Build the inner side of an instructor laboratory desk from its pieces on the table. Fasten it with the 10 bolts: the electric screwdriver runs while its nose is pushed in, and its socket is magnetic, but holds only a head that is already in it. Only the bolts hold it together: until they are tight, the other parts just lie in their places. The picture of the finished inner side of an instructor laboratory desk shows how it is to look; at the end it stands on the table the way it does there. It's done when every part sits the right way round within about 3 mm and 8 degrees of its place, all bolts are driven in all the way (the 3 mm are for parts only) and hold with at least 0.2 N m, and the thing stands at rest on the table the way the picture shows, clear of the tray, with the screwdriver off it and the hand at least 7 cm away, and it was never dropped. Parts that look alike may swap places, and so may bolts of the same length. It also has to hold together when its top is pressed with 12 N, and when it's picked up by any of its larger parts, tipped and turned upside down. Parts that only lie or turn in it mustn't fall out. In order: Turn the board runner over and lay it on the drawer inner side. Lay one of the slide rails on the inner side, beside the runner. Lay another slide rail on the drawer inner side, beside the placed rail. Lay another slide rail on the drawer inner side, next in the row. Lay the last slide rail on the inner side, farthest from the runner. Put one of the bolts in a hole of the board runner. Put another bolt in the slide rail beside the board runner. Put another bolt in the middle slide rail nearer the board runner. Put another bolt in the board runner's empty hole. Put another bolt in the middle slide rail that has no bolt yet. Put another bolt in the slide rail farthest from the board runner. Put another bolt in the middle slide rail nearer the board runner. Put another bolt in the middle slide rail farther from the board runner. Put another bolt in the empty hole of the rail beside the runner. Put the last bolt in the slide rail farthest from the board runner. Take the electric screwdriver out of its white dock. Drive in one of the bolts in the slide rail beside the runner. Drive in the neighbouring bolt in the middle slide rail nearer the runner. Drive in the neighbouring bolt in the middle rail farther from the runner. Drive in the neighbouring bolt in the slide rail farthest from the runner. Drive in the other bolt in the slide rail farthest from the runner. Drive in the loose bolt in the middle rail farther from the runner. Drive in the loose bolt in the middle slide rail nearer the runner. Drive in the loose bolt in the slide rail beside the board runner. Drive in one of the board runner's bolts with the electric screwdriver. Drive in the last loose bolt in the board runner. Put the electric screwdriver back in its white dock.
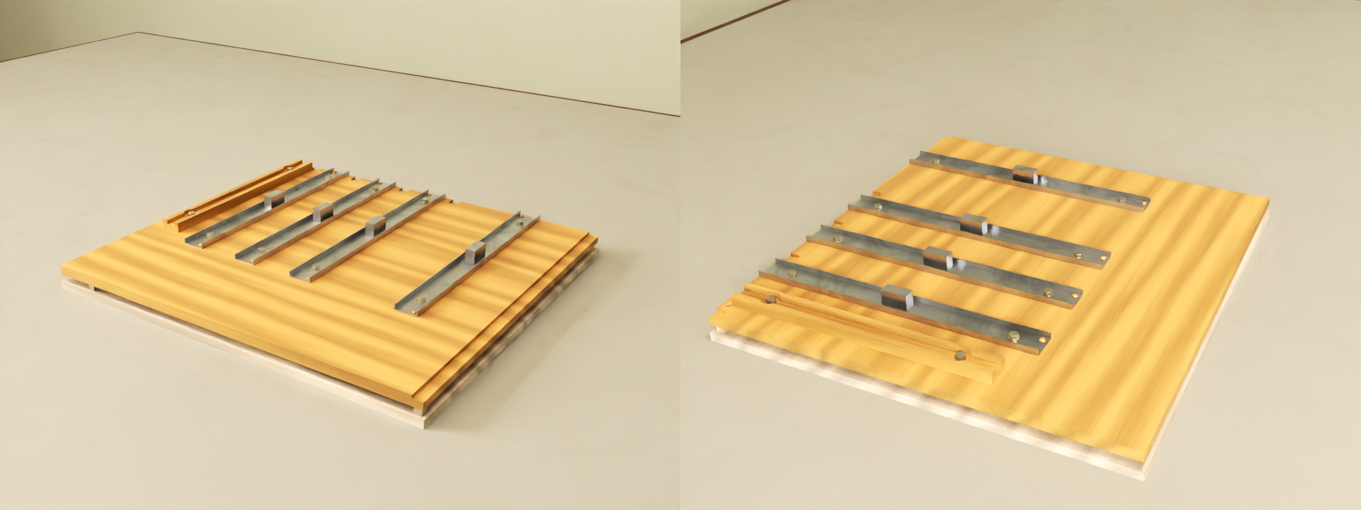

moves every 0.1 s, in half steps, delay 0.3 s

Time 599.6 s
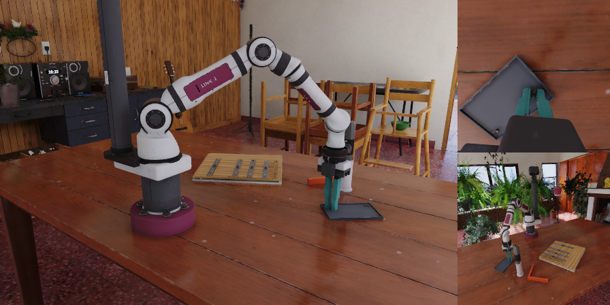C517 R573621492500600500429500570010

R507496507493508507500
R502498504
hold
hold
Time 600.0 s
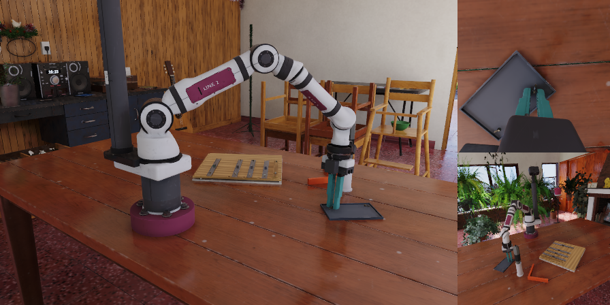C517 R575621493494600495433500574010

hold
hold
hold
hold
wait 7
